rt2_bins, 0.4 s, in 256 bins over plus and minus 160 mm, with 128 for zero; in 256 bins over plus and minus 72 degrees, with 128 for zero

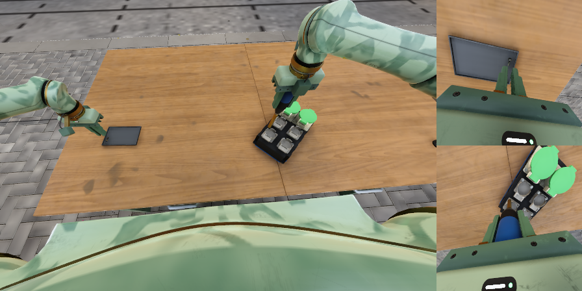R 459 -244 201, 2 0 -100, 0 -100 0, 36. L 506 450 48, -1 1 -100, 8 100 1, 9. Base. Camera 141 -5 561, 45 -4 -89, -9 -100 0

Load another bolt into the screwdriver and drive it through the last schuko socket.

0 128 129 127 128 128 128 194 128 128 128 128 128 128 233 128 128 128
